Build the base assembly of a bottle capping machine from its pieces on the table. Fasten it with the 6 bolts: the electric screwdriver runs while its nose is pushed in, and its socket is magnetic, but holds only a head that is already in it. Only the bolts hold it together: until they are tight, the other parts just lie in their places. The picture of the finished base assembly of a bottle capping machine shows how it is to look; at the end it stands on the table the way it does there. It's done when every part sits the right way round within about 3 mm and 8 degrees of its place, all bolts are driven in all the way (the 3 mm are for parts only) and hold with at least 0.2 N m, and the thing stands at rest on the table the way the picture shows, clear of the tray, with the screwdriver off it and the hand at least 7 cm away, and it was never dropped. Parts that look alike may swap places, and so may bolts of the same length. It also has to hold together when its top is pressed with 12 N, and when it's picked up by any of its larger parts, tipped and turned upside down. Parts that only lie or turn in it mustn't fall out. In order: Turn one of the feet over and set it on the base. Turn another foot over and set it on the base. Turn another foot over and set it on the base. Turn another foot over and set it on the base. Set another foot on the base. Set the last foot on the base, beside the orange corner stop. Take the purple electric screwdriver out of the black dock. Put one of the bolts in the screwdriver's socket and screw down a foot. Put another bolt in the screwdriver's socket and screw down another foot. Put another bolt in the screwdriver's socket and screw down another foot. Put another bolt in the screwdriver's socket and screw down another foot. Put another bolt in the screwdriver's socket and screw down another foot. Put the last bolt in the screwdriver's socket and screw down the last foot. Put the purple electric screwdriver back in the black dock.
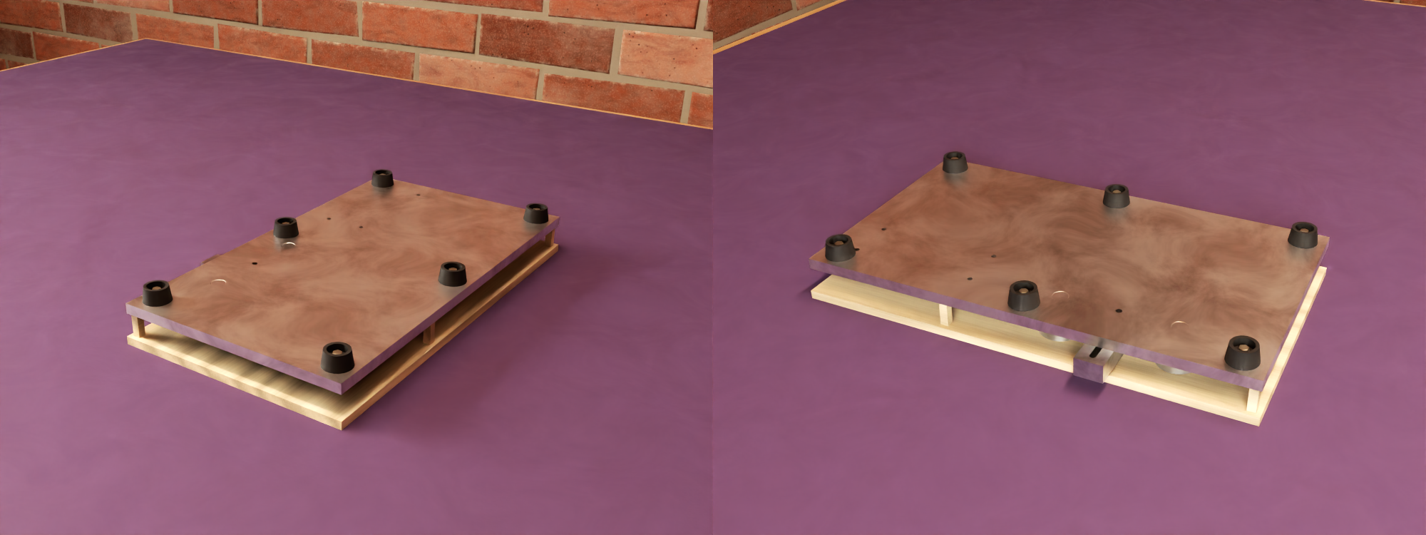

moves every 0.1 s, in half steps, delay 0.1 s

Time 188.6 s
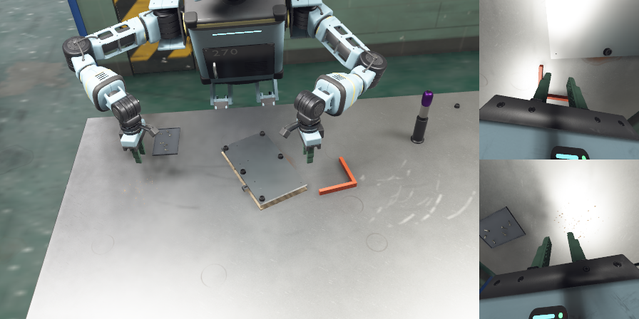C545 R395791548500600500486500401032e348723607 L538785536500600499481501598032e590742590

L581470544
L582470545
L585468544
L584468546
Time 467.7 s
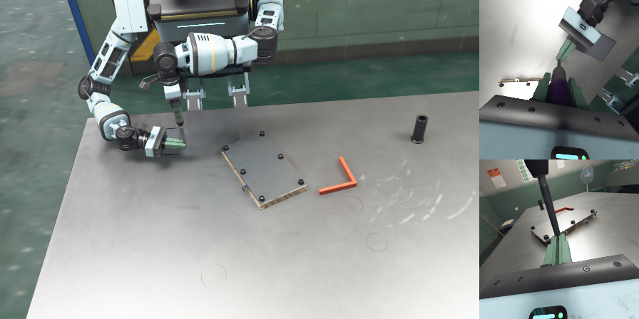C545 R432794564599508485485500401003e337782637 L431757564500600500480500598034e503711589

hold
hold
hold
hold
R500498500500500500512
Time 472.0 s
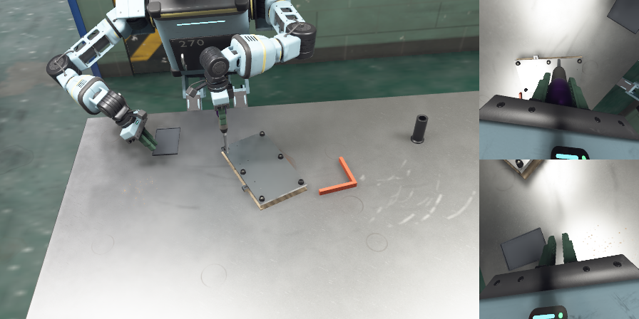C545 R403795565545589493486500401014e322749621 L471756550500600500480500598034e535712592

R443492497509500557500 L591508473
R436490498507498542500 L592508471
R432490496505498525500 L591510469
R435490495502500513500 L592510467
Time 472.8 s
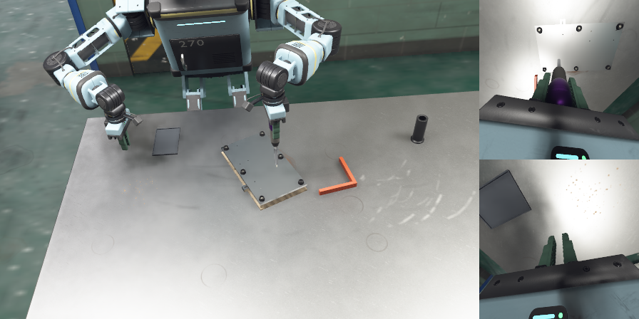C545 R379791563500600499485499401014e323741616 L512761537500600500480500598034e555716600

L566514478
R500500500 L555518481
L546518486
L535514489
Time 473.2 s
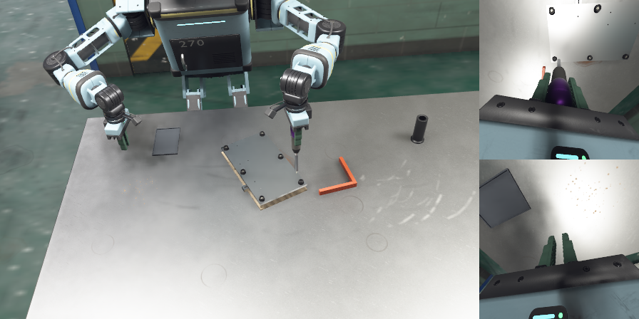C545 R379791563500600500485500401014e323741616 L527764532500600500480500598034e558718602

L523510491
L514506496
hold
L502498501499500502500
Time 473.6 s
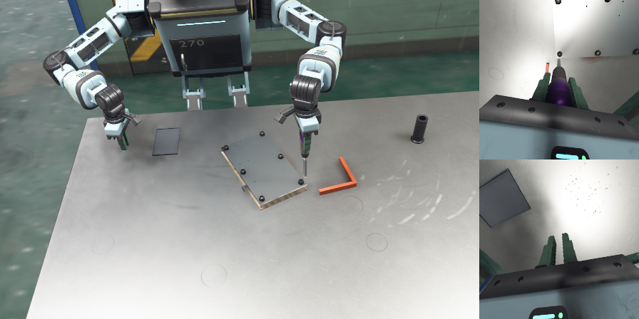C545 R379791563500600500485500401014e323741616 L533767530501600500480500598034e559719602

hold
hold
hold
hold
hold
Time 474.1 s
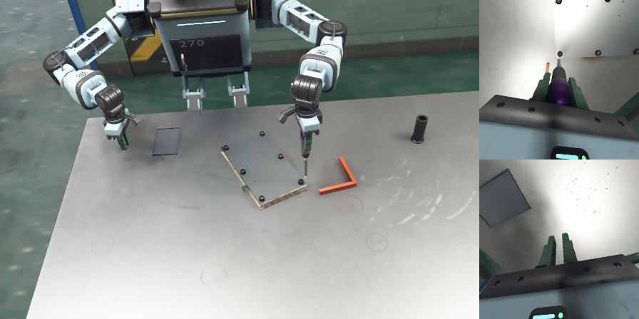C545 R379791563500600500485500401014e323741616 L533767530500600500480500598034e559719603

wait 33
L496500498
L490502497
L486504497
L484508496
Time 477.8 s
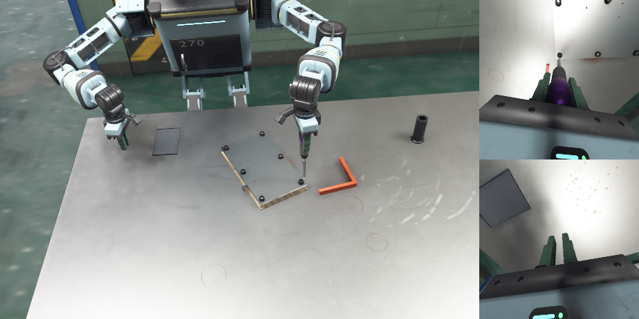C545 R379791563500600500485500401014e323741616 L532768529500600500480500598034e558719602

L488510498
L494510499
L498506499
hold
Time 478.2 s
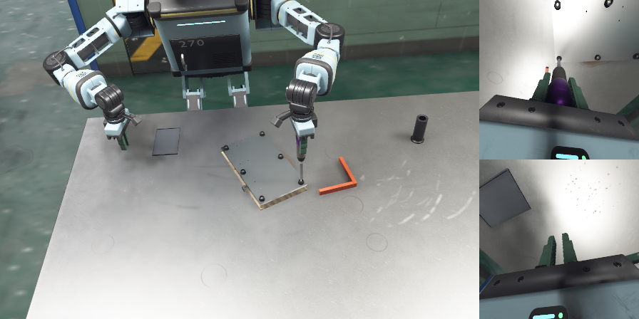C545 R379791563500600500485500401014e323741616 L530770529500600500480500598034e557720601

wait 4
L499500502
L499506502
L499512502
L500512500
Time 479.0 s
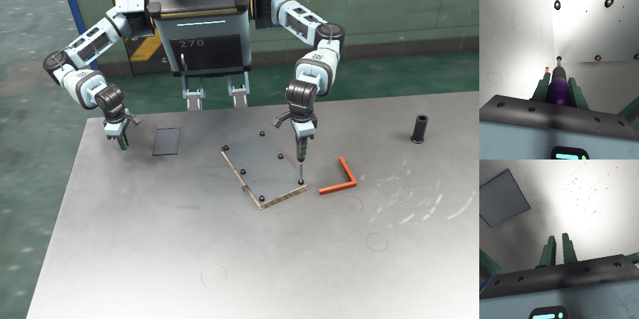C545 R379791563500600500485500401014e323741616 L530771529500600500480500598034e557721601

L500514500
L500514500
hold
hold
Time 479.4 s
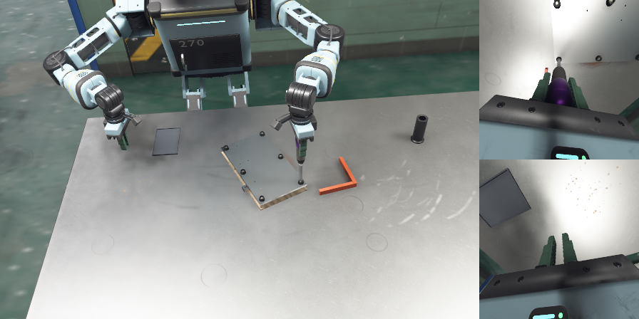C545 R379791563500600500485500401014e323741616 L530773529500600500480500598034e557722601

hold
hold
hold
L499502502
L500500504
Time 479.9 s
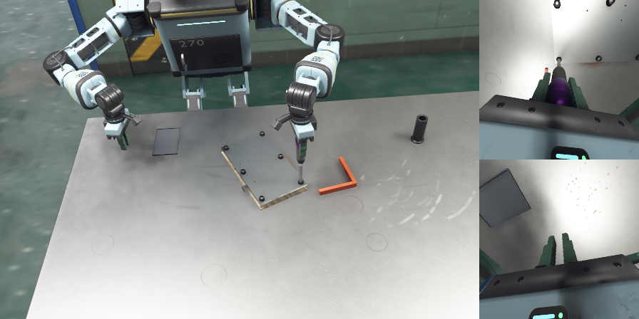C545 R379791563500600500485500401014e323741616 L530773529500600500480500598034e557722601

L499500502
L498500499
L499498497
L502498496
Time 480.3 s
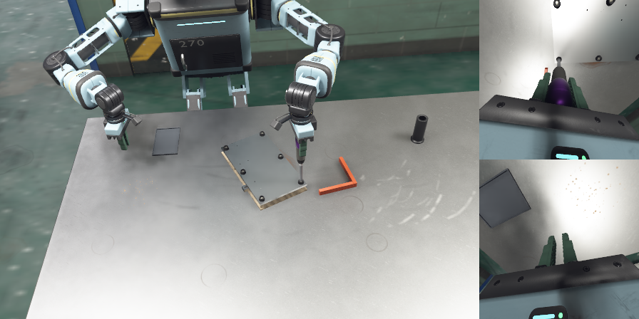C545 R379791563500600500485500401014e323741616 L530773529500600500480500598034e557722602

L504498497
L504498502
L502498505
L499500506
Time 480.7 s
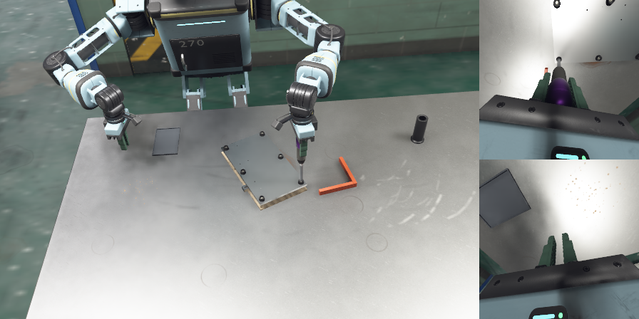C545 R379791563500600500485500401014e323741616 L530773529499600500480500598034e558722602

L496500503
L496498500
L495498497
L497498494
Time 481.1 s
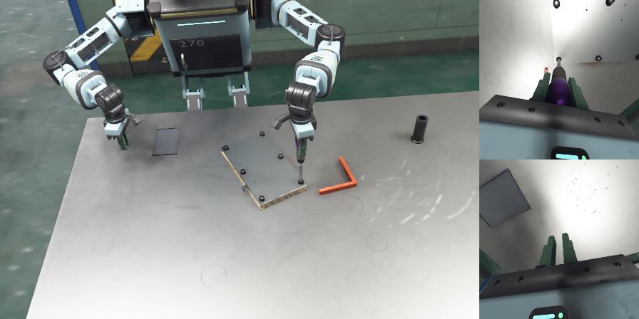C545 R379791563500600500485500401014e323741616 L530773530500600499480501598034e558722602

L501498494
L505500498
L507500504
L505500507
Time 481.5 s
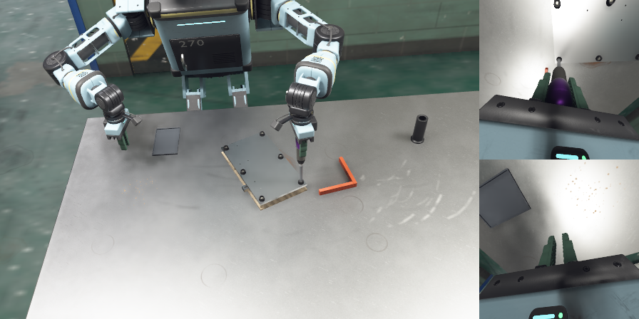C545 R379791563500600500485500401014e323741616 L530773529500600500480500598034e557722601

L499500506
L495500504
L497500501
L499500497
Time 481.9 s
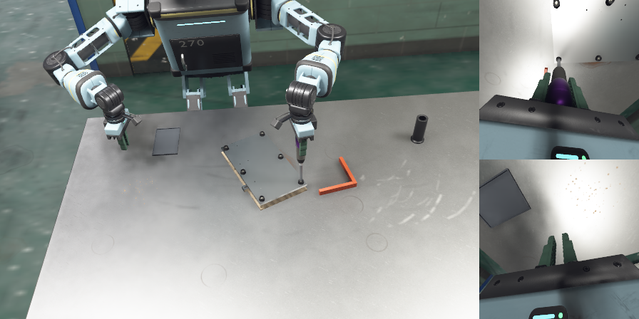C545 R379791563500600500485500401014e323741616 L530773530500600499480501598034e559722602

L500500496
hold
hold
hold
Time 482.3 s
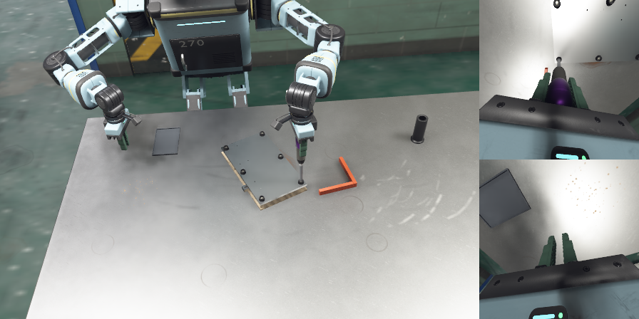C545 R379791563500600500485500401014e323741616 L530773529500600500480500598034e557722602

hold
L500502500
L502508501
L502512501
L502512501
L500510500
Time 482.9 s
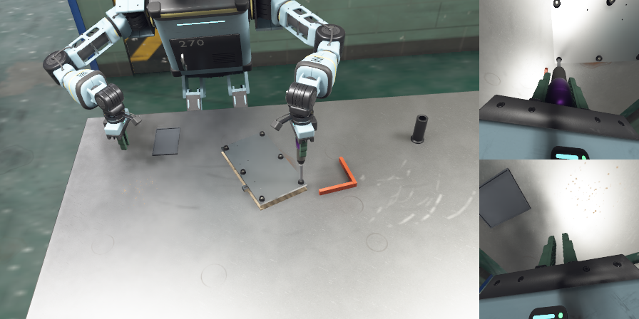C545 R379791563500600500485500401014e323741616 L530774529500600499480501598034e558722602

L500510500
hold
hold
hold
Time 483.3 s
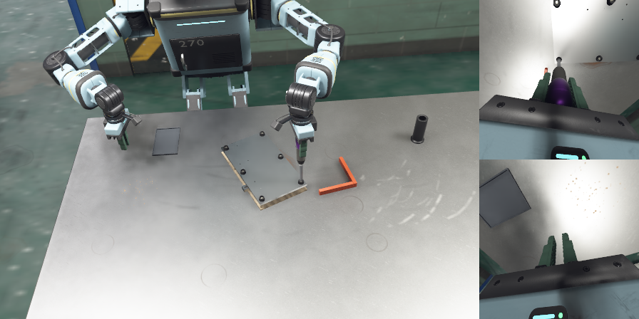C545 R379791563500600500485500401014e323741616 L530774529500600499480501598034e558722602

hold
L502510501
hold
hold
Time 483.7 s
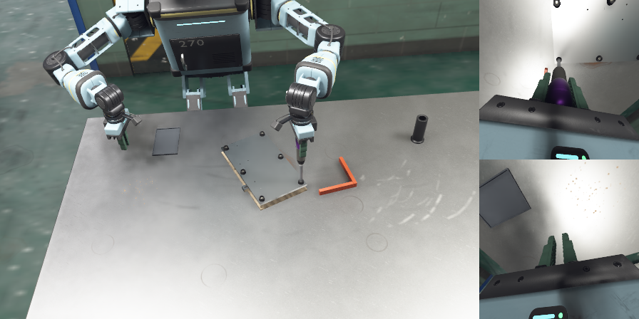C545 R379791563500600500485500401014e323741616 L530774530500600499480501598034e558722602

hold
hold
hold
L500510500
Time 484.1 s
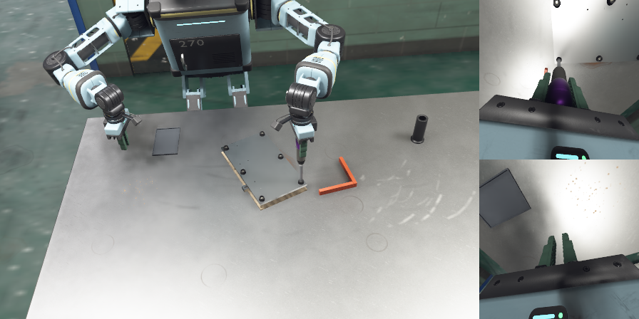C545 R379791563500600500485500401014e323741616 L530774530500600499480501598034e558722602

hold
hold
L502510501
hold
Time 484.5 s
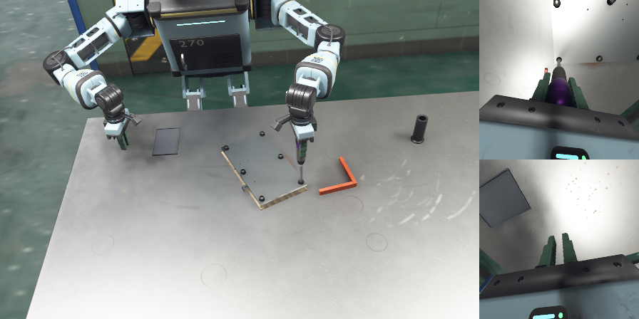C545 R379791563500600500485500401014e323741616 L530774529500600499480501598034e558722602

hold
hold
L500510500
hold
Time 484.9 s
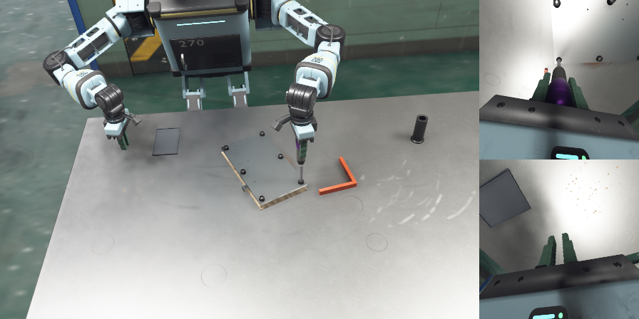C545 R379791563500600500485500401014e323741616 L530774530500600499480501598034e558723602

hold
hold
hold
hold
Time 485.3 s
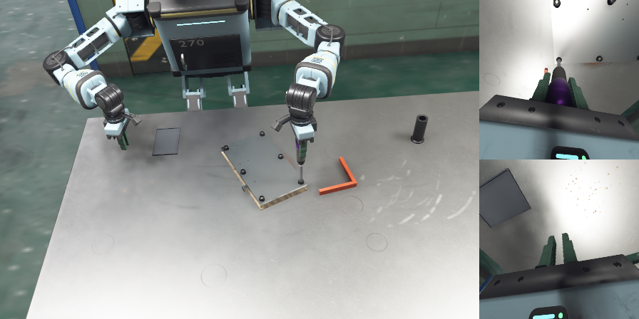C545 R379791563500600500485500401014e323741616 L530774530500600499480501598034e558723602

hold
L502510501
hold
hold
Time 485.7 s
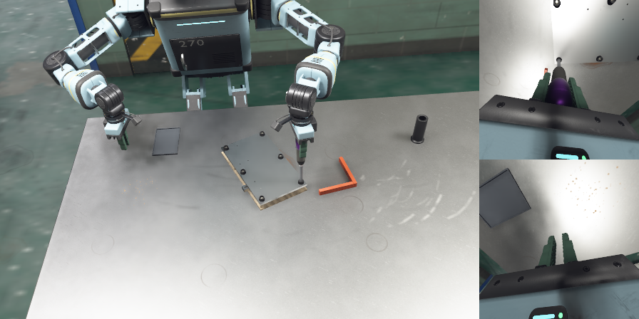C545 R379791563500600500485500401014e323741616 L530774530500600499480501598034e558723602

L500510500
hold
hold
hold
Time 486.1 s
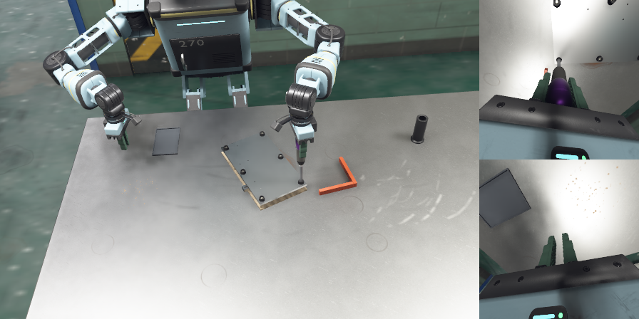C545 R379791563500600500485500401014e323741616 L530775529500600499480501598034e558723602

L502510501
hold
hold
L500510500
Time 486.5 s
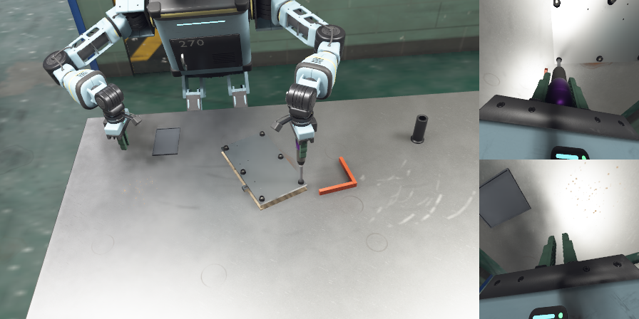C545 R379791563500600500485500401014e323741616 L530775530500600499480501598034e558723602

hold
hold
L502510501
hold
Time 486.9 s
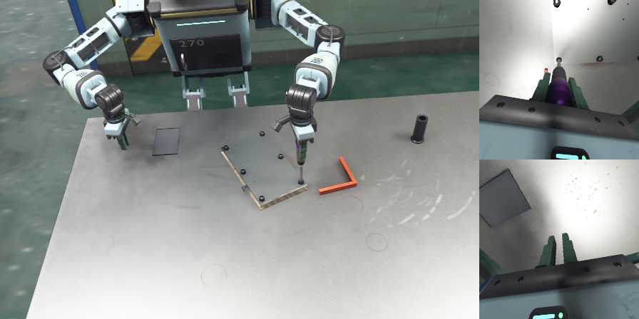C545 R379791563500600500485500401014e323741616 L530775529500600499480501598034e558723602

hold
L500510500
hold
hold
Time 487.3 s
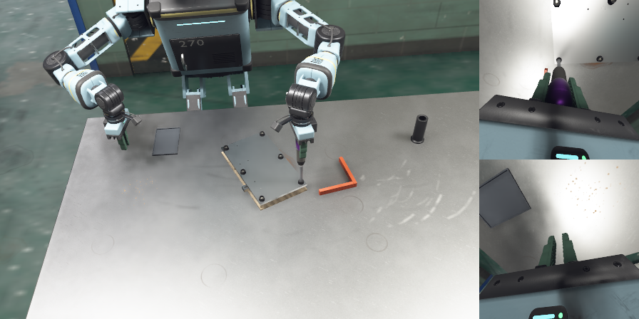C545 R379791563500600500485500401014e323741616 L530775529500600499480501598034e558723602

L502510501
hold
hold
L500512500
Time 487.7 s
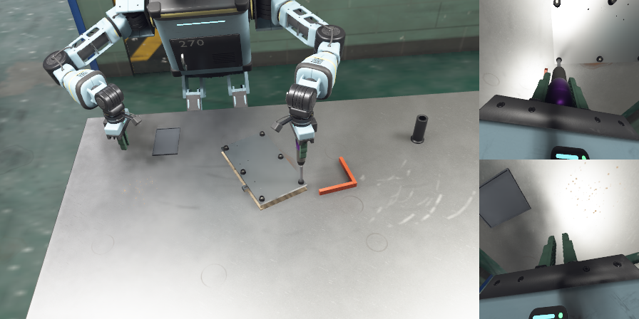C545 R379791563500600500485500401014e323741616 L530775530500600499480501598034e558723602

hold
hold
hold
hold
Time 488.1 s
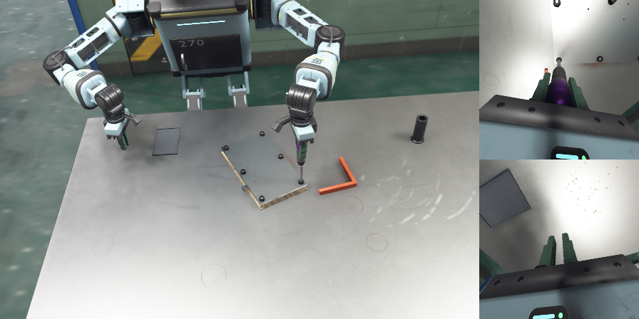C545 R379791563500600500485500401014e323741616 L530775529500600499480501598034e558723602

Le497542501
hold
L502512501
hold
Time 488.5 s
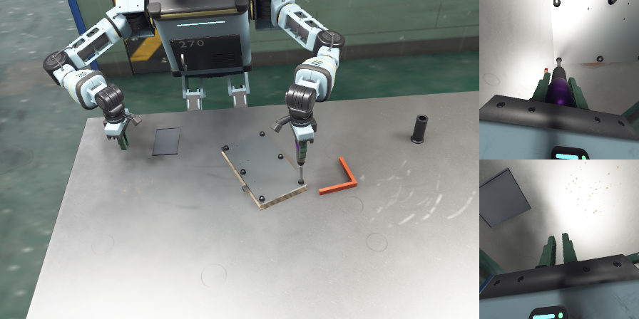C545 R379791563500600500485500401014e323742616 L530775529500600499480501598034e557728602

hold
L500510500
hold
hold
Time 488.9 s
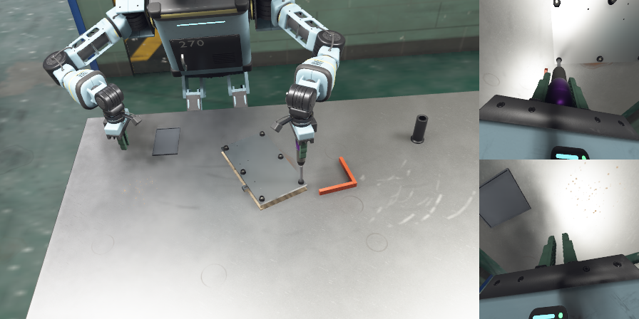C545 R379791563500600500485500401014e323741616 L530775530500600499480501598034e557728602

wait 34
L500506500
L500502500
L500492500
L502480501
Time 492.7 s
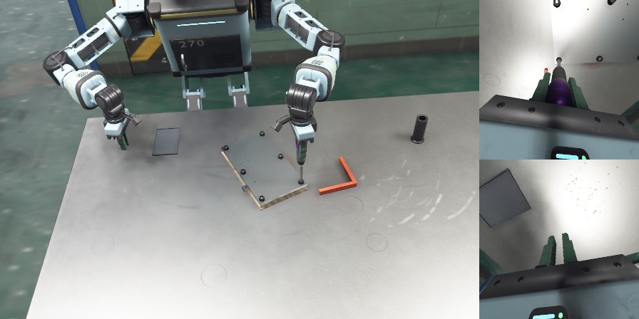C545 R379791563500600500485500401014e323742616 L530774529500600499480501598034e557727602

L505466503
L513452509
L531458518
L554470526
